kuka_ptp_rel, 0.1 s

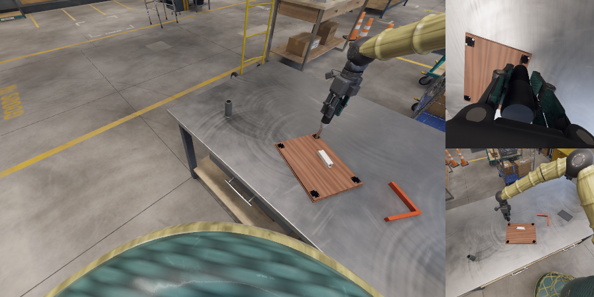R joints 133 29 23 90 -44 -59 -7, 810 -319 182, -5 0 -100, 50 -87 -2, 34. Torso joints 578. Camera 125 14 662, 63 12 -77, 19 -98 0

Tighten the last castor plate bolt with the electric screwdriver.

GRIP(0.0)
